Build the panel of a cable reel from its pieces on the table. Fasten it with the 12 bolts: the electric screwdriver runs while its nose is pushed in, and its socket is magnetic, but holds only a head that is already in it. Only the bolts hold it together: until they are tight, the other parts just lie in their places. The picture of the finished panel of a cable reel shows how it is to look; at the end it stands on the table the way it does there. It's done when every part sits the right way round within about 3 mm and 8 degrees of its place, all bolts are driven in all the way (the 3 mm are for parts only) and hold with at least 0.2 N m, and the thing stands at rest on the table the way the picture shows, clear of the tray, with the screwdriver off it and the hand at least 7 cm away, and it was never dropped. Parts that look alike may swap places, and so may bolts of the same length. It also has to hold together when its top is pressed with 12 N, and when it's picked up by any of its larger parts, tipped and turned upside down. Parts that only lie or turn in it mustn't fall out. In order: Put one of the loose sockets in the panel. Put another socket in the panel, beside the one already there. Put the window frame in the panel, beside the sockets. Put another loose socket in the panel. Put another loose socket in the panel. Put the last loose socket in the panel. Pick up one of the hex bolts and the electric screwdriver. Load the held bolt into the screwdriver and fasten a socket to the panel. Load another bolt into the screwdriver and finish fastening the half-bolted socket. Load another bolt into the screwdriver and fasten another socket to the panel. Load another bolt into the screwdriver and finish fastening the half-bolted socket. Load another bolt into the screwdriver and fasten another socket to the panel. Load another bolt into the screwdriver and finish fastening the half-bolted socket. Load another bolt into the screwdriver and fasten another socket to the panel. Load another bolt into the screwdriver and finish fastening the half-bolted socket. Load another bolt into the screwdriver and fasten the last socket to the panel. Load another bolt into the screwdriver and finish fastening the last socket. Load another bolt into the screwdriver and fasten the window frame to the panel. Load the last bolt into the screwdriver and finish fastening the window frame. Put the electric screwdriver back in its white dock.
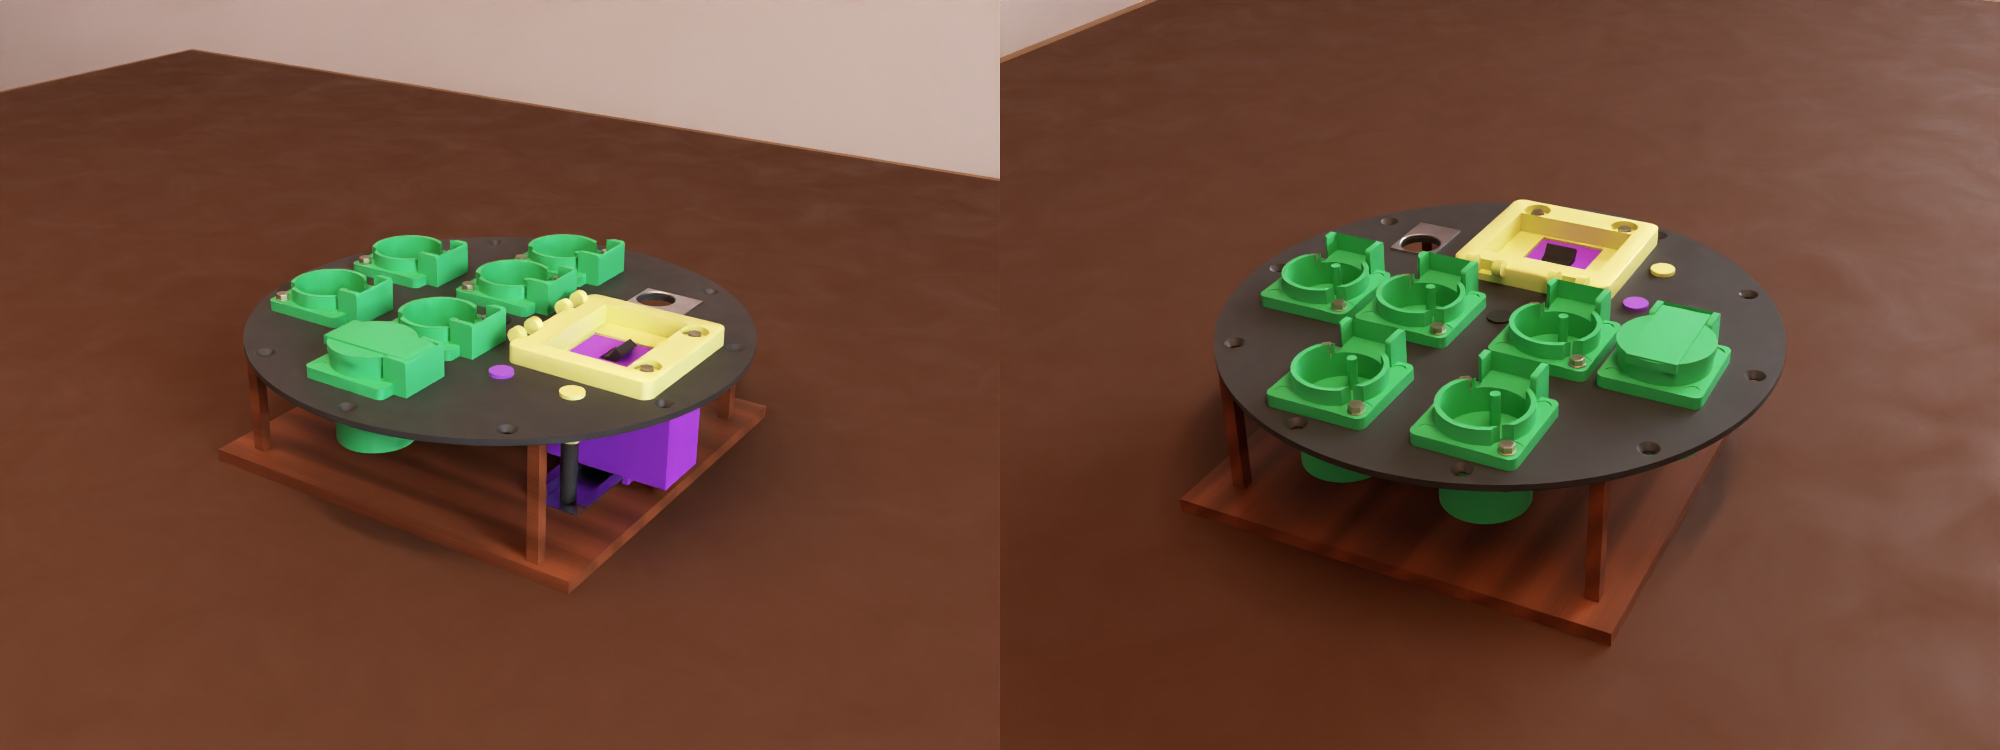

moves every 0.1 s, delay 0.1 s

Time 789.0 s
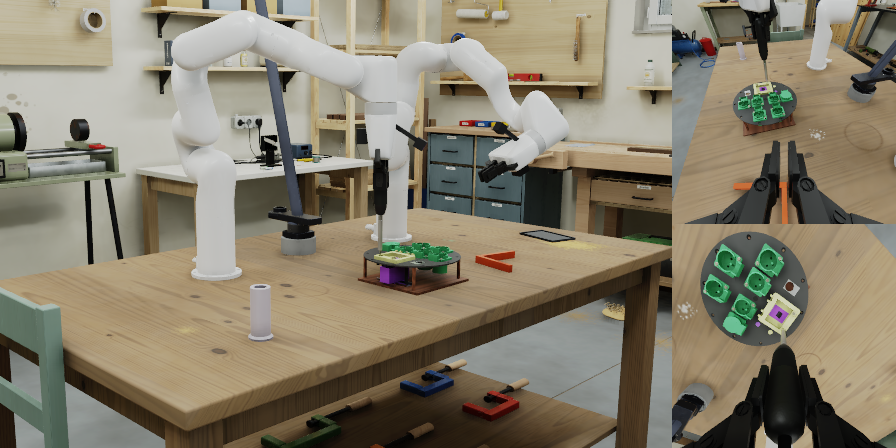C511 R526567719501600498481498402031e420488732 L599569781422544456451500587008e566491851

R500503501
hold
R500501500
hold
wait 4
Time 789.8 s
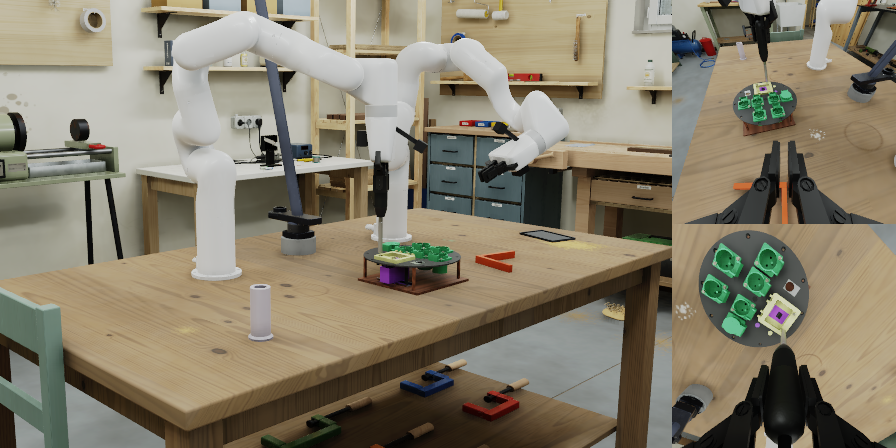C511 R526568719501600498480498402031e421488732 L599569781422544456451500587008e566491851

hold
hold
R500500501
R500499501
R499498501
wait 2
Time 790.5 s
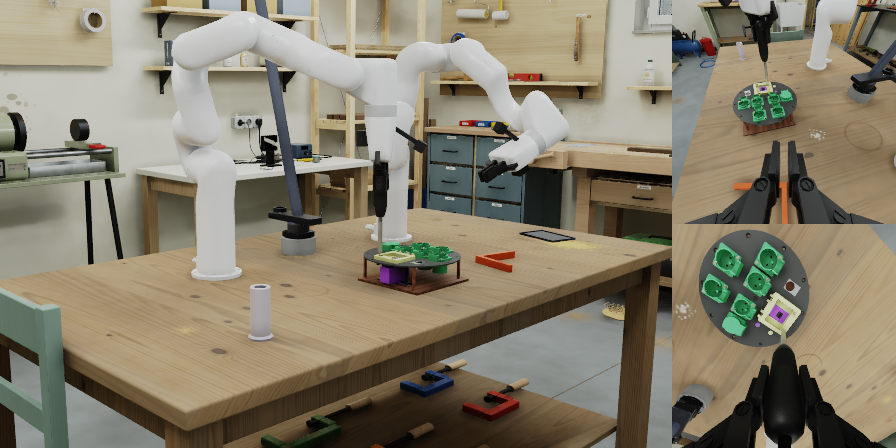C511 R526568720501600498481498402031e421488732 L599569781422544456451500587008e566491851

R501499500
R501500500
R501501500
R500501500
